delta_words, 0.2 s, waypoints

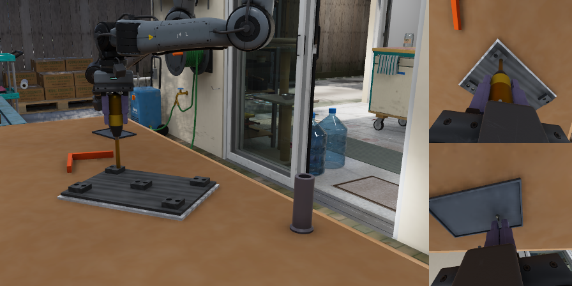R -380 373 1662, 21 96 20, -72 1 70, 6. L -253 239 1138, 0 100 -1, 98 0 19, 35. Base. Camera 400, 0 26 97, 100 -1 0

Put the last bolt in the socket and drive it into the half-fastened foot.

R right 2 down 4 open 2 L right 2 down 6 tipaway 0 close 10 B500500500
